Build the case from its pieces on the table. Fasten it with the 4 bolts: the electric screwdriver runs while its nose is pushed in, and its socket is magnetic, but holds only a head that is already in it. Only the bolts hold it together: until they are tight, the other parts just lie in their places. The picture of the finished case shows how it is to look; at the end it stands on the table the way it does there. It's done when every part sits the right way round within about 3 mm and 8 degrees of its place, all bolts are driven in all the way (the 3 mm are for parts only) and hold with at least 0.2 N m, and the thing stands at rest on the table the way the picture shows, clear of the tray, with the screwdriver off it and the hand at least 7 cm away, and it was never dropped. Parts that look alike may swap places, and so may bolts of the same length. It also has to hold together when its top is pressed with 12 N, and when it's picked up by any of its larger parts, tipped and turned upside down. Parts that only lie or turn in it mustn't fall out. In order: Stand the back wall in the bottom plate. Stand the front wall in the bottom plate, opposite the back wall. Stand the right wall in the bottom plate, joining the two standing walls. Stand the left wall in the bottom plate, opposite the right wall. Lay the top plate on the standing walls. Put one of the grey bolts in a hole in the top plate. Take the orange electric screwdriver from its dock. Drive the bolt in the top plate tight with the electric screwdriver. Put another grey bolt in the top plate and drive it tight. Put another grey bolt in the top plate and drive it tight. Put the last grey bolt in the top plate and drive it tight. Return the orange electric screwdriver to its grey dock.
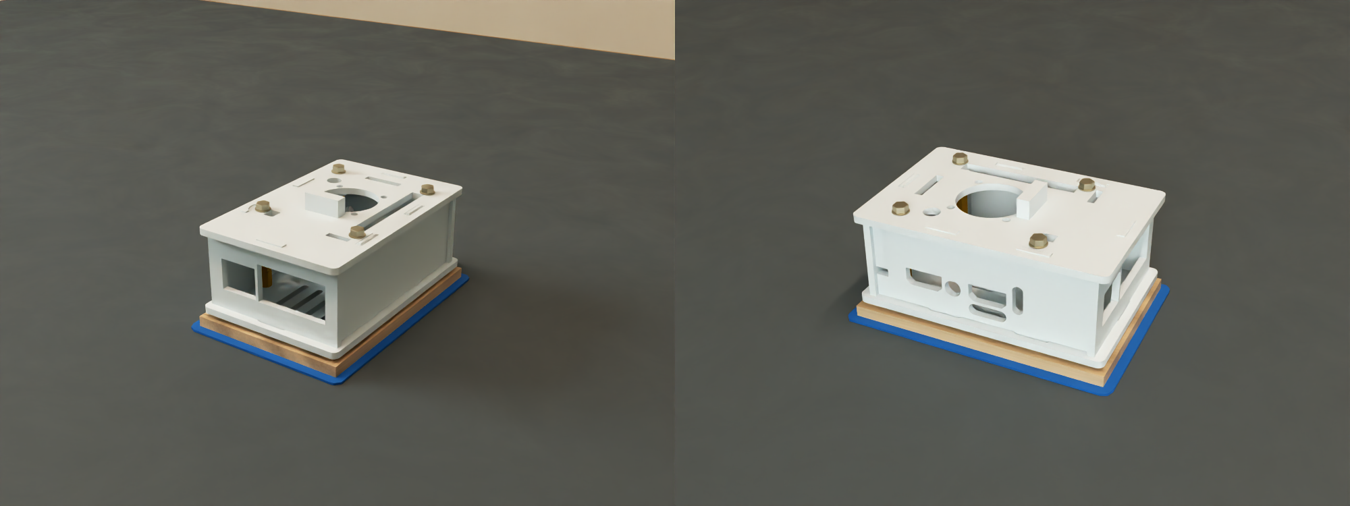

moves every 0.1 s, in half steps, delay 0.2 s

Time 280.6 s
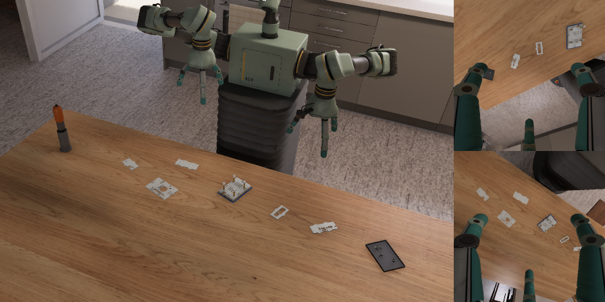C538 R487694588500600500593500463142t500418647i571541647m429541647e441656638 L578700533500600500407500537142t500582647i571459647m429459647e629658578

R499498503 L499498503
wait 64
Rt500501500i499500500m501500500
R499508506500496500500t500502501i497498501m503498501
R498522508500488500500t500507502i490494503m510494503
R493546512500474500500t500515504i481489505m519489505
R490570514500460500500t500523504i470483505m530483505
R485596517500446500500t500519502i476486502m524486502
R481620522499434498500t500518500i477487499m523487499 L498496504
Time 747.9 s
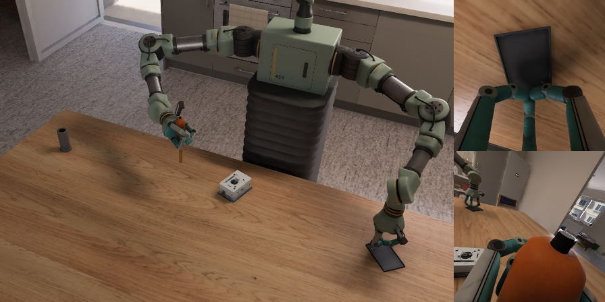C538 R477734563551497414415513449000t500500636i485484580m501499586e434698672 L640783501500600500423500436001t500509631i507496631m493496630e673690554

Ri534518442m485515435
Rm486515434
Rm485515435 L499496503
Ri536518441m486515434 L496484505
Ri533518440m485515435 L493470507
Rm486515434 L482450512
Rm484515435 L471434518500498500500
Ri534519442m485515434 L455424526500494500500
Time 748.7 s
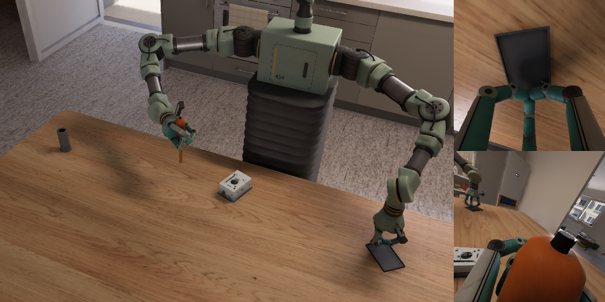C538 R477734562551497414415513449000t500500636i485484580m501499585e434698672 L640781502500600500423500436001t500509631i507496631m493496630e674688554

Ri534518442m484515435 L439424532500492500500m503502498
Rm485515434 L421434540501488502500
Ri534518441m484515435 L405450546501484502500e469470483
Ri536518441m485515434 L391470553501480502500
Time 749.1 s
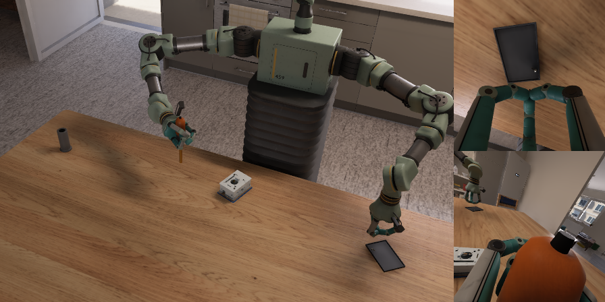C538 R477734563551497414415513449000t500500636i485484580m501499585e434698672 L634772504500600500425500434001t500509631i507496631m493496630e675684555

Rm484515435 L379486556501478502500
Rm485515434 L372496561504476502500
Ri536519442m484515435 L370500562504476502500
Ri534519441m485515434 L372500564504476502500i494504495
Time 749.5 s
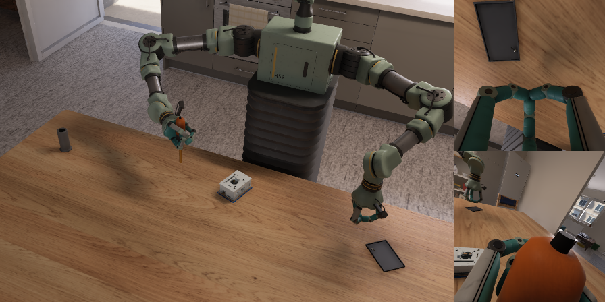C538 R477734563551497414415513449000t500500636i485484580m501499585e434698672 L616766512499600500432500427001t500509631i507496631m493496630e668680551

Rm484515435 L373498565501476502500
Rm485515434 L373498565501474502500e410504467
Ri534519442m484515435 L373498565502474503500
Ri534518442m485515434 L370498562502474503500
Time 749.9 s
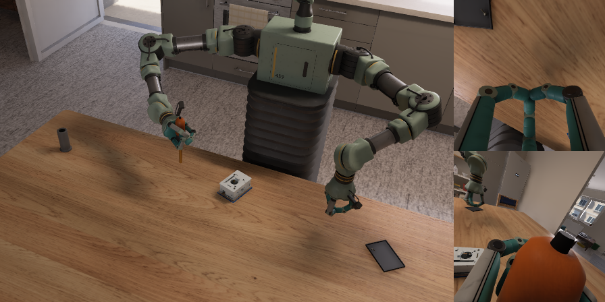C538 R477734562551497414415513449000t500500636i485484580m501499585e434698672 L599766520499600501440500420001t500509631i507496631m493496630e659680547

Rm484515435 L370498562502474503500
Rm486515434 L371498559502474503500
Ri536518441m484515435 L373496558502474503500
Ri533518440m486515434 L370496558501476502500
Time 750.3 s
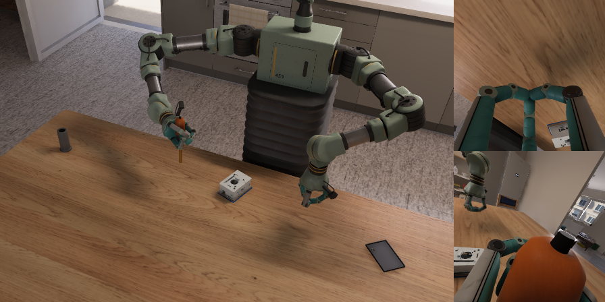C538 R477734563551497414415513449000t500500636i485484580m501499585e434698672 L577766531498600502453501412001t500509631i507496631m493496630e641682542

Rm485515435 L368496559501476502500
Rm486515434 L370496558501476502500
Ri534519442m485515435 L373496555502474503500
Ri534518442m486515434 L376496556502474503500
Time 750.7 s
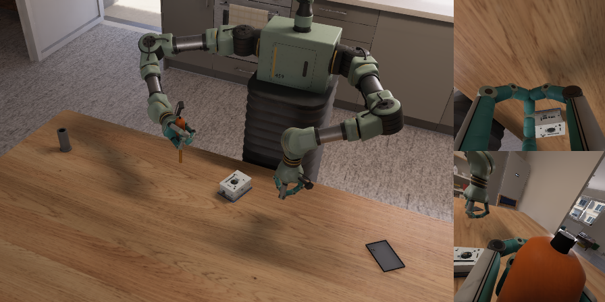C538 R477734563551497414415513449000t500500636i485484580m501499585e434698672 L557766539497600502465501406001t500509631i507496631m493496630e623684541

Rm485515435 L375498559504474502500
Ri534518441m486515434 L375498561503476501500m503502499
Ri536518441m485515435 L374498564503476501500
Rm486515434 L384506560501480502500
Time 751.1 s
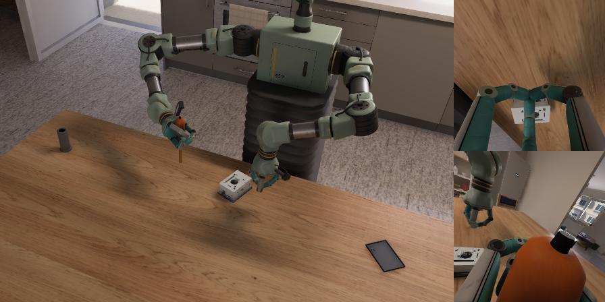C538 R477734563551497414415513449000t500500636i485484580m501499585e434698672 L540766546496600503477502403001t500509631i507496631m493496630e610687542

Rm484515435 L397512551501482502500
Ri536519442m485515434 L418520539
Ri534519441m484515435 L438524530
Rm485515434 L459522521499496503500
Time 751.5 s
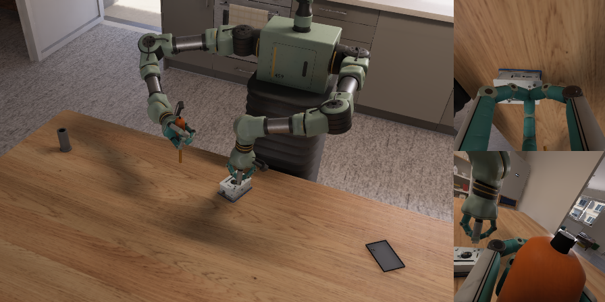C538 R477734563551497414415513449000t500500636i485484580m501499585e434698672 L519767556495600504489503401001t500509632i507496631m493496630e589691549

Rm484515435 L474516515
Ri534519442m485515434
Ri534518442m484515435
Rm485515434
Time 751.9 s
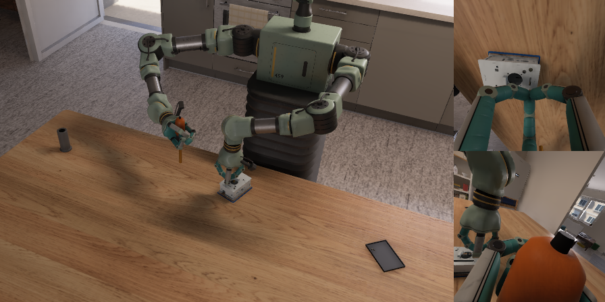C538 R477734563551497414415513449000t500500636i485484580m501499585e434698672 L512771559495600504491503400001t500509632i507496631m493496630e584694552

Rm484515435
Ri536518441m485515434
Ri533518440m484515435
Rm486515434
Rm485515435
Ri534519442m486515434
Ri534518442m485515435
Rm486515434 L501500502
Rm485515435 L501508502
Ri536518441m486515434 L501516502500502500500
Rm485515435 L503520501
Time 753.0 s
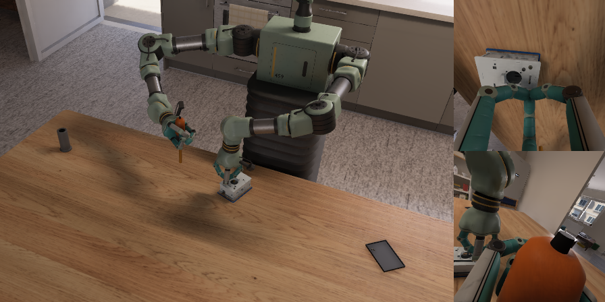C538 R477734563551497414415513449000t500500636i485484580m501499585e434698672 L512772559494600504491503400001t500509632i507496631m493496630e583694552

Rm486515434 L503518501
Rm485515435 L503516501
Ri536519442m486515434 L503512501500500500500
Ri534519441m484515435
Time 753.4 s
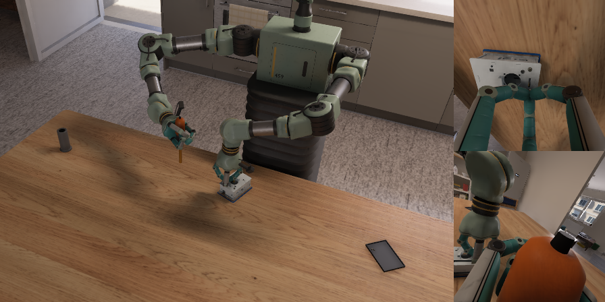C538 R477734563551497414415513449000t500500636i485484580m501499585e434698672 L512775559494600504490503401001t500509632i507496631m493496630e583696552

Rm486515434
Rm484515435
Ri534519442m485515434 L502498503
Ri534518442m484515435
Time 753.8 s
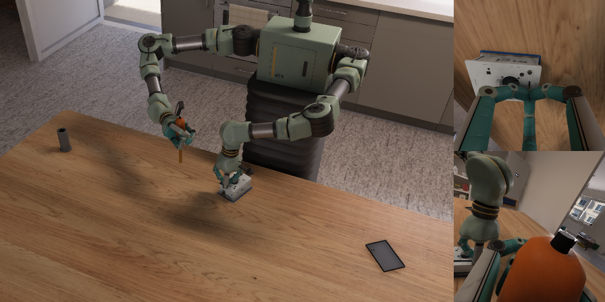C538 R477734563551497414415513449000t500500636i485484580m501499585e434698672 L511776559495600504491503401001t500509632i507496631m493496630e583697552

Rm485515434
Rm484515435
Ri536518441m485515434
Ri533518440m484515435 L504496502
Rm485515434
Rm484515435
Ri534519442m486515434
Ri534518442m484515435
Rm486515434
Rm485515435
Ri536518441m486515434
Rm485515435 Lt500497498i495504496
Rm486515434 Lt500499499i498502498m501501499
Rm485515435 Lt500501500i501500500m499500500
Ri536519442m486515434 Lt500502500i502499500m498499500
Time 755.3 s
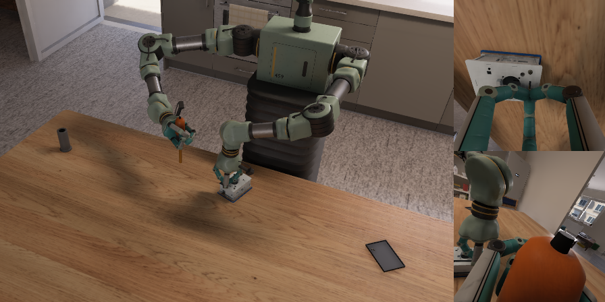C538 R477734563551497414415513449000t500500636i485484580m501499585e434698672 L512776560495600504491503401001t500509632i507496631m493496630e583697552

Ri534519441m485515435 Lt500503500i503498500m497498500
Rm486515434 Lt500503500i503498500
Rm485515435 Lt500503501i503498501m497498502
Rm486515434
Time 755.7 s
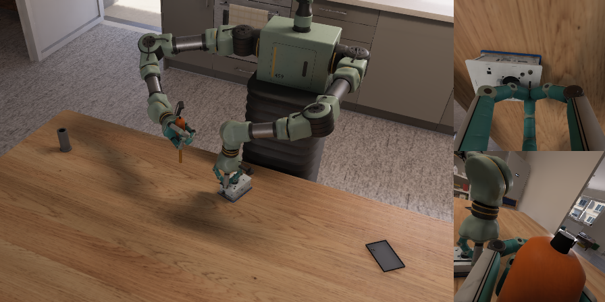C538 R477734563551497414415513449000t500500636i485484580m501499585e434698672 L512776560495600504491503401006t500512632i509495631m491495630e583697552

Ri534519442m485515435 Li502499501
Ri534518442m486515434 L504486502i501499501m499499501
Rm484515435 L504474502t500502500i503498500m497498500
Rm486515434 L504468502t500507500i506496500m493496500
Rm484515435 L501472502
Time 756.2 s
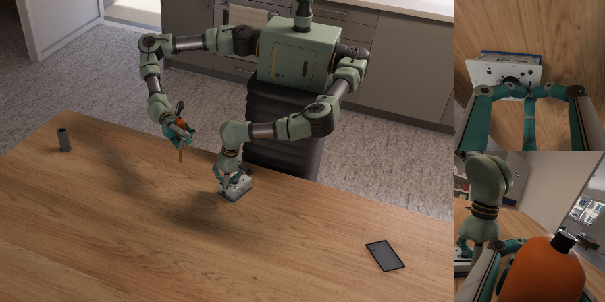C538 R477734563551497414415513449000t500500636i485484580m501499585e434698672 L512776560495600504490503401011t500514633i512493632m488493632e583696552

Ri536518441m485515434
Ri533518440m484515435
Rm485515434
Rm484515435
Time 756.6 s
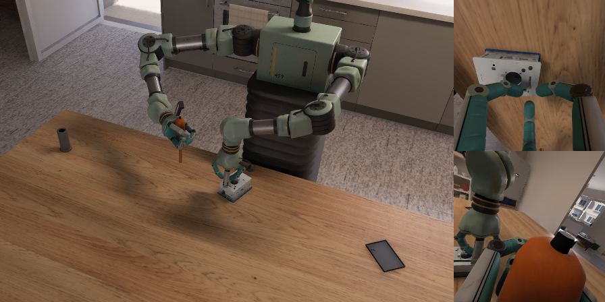C538 R477734563551497414415513449000t500500636i485484580m501499585e434698672 L511772560494600504491503401025t500521633i518490632m482490632e583694552

Ri534519442m485515434
Ri534518442m484515435
Rm486515434
Rm485515435
Ri536518441m486515434
Rm485515435
Rm486515434
Rm485515435
Ri536519442m486515434
Ri534519441m485515435
Rm486515434
Rm485515435
Rm486515434
Ri534519442m485515435
Ri534518442m486515434
Rm485515435
Rm486515434
Rm485515435
Ri536518441m486515434
Ri533518440m485515435
Rm486515434
Rm485515435
Rm486515434
Ri534519442m484515435
Ri534518442m486515434
Rm484515435
Rm485515434
Rm484515435
Ri536518441m485515434 L507494500
Rm484515435 L515488494
Rm486515434 L529478485
Ri536519442m485515435 L545466474502496499500
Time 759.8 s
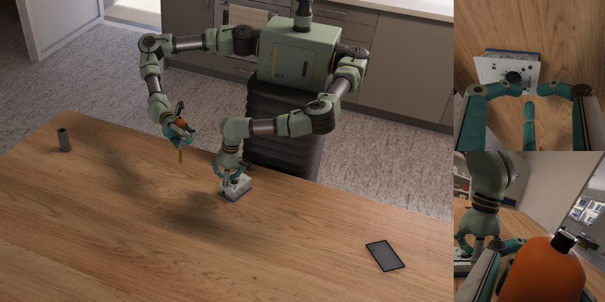C538 R477734563551497414415513449000t500500636i485484580m501499585e434698672 L512772559495600504490503401026t500521633i518490632m482490632e583694552

Ri534519441m486515434 L555460467506486501500
Rm485515435 L557466466513466501500
Rm486515434 L551474468522444500500
Rm485515435 L544486472530424499500
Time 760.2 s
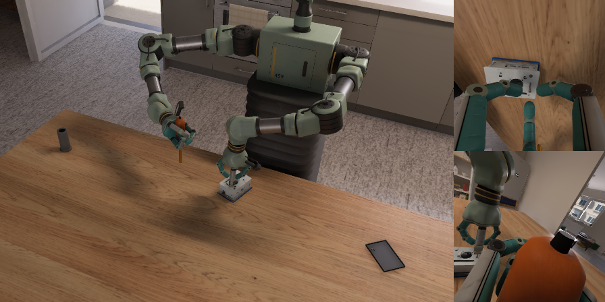C538 R477734563551497414415513449000t500500636i485484580m501499585e434698672 L519767555494600506496505400026t500521633i518490632m482490632e591691548

Ri534519442m486515434 L538492474535410495500
Ri534518442m485515435 L536496478539404490500
R507496500m486515434 L534498479540404487500
R521496495m485515435 L535500476542404483500
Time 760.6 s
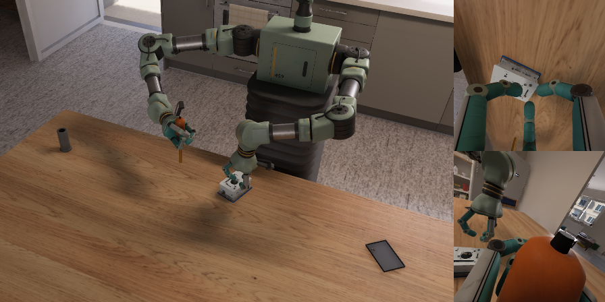C538 R477734563551497414415513449000t500500636i485484580m501499585e434698672 L524765551491598519538521410026t500521633i518490632m482490632e599694545

R539498486m486515434 L535500476542406481500
R560498474i536518441m485515435 L535500476545406477500
R581500462i533518440m486515434 L536500478546408471500
R600498455m485515435 L536500478546410468500
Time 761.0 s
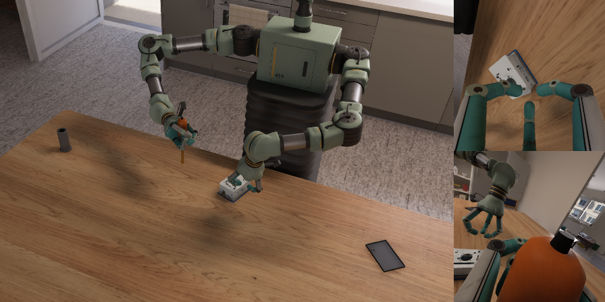C538 R481734561551497414415513449000t500500636i485484580m501499585e434699670 L529766548487593534578531445026t500521633i518490632m482490632e605700544

R617500451m486515434 L536498478547412466500
R628500449m485515435e522558419 L536498478546414461500
R628500449i534519442m486515434 L536498478547418458500
R620500449i534518442m484515435 L534498479548424457500
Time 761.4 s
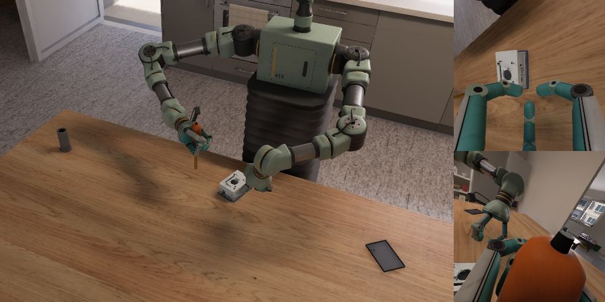C538 R496734553551497414415513449000t500500636i485484579m501499585e436706660 L534766545483585549597523494026t500521633i518490632m482490632e608703544

R603500456m485515434 L529498482543432461500
R580502465m484515435 L524502486535448466500
R556506476m485515434 L517506493525464476500
R534510486i536518441m484515435 L511510498514480485500
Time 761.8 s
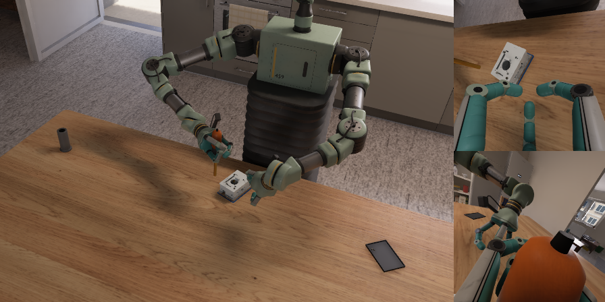C538 R511735546551497414415513449000t500500636i485484579m501499585e440712651 L538766542480578560595502530026t500521633i518490632m482490632e608705545

R517510493m485515434
R507508500m485515435 L504506502
Rm486515434
Ri536519442m485515435
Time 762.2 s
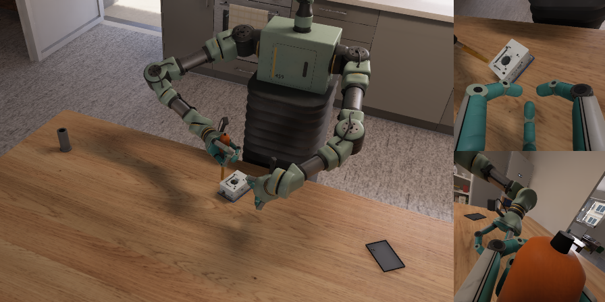C538 R517737544551497414415513449000t500500636i485484579m501499585e442715644 L539767541479574564591490541026t500521633i518490632m482490632e607707545

R503496501i534519441m486515434
Rm485515435
Rm486515434
Rm485515435
Rm486515434
Ri534519442m485515435
Ri534518442m486515434
R504498502m485515435
R507502500m486515434
R511510498m485515435
R509512496504500502500m486515434
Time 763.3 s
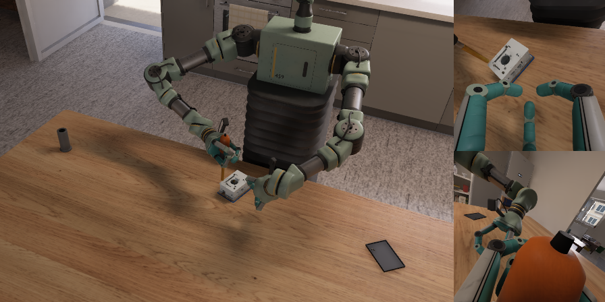C538 R517737544551497414415513449000t500500636i485484579m501499585e443716644 L539767541479574564591490541026t500521633i518490632m482490632e607707545

R508512497i536518441m485515435
R504510499i533518440m486515434
R504508502m485515435
Rm486515434
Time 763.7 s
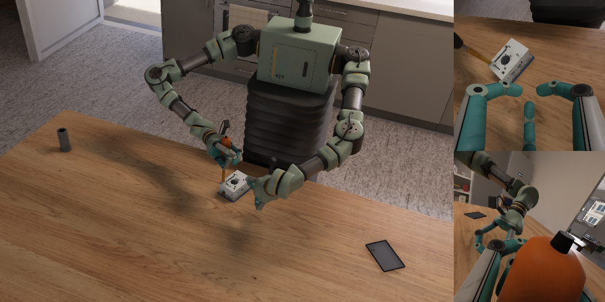C538 R518739543551498414415513449000t500500636i485484579m501499585e443717643 L539767541479574564591490541026t500521633i518490632m482490632e607707545

Rm485515435
Rm486515434
Rm484515435
R503498501i534519442m485515434
Ri534518442m484515435
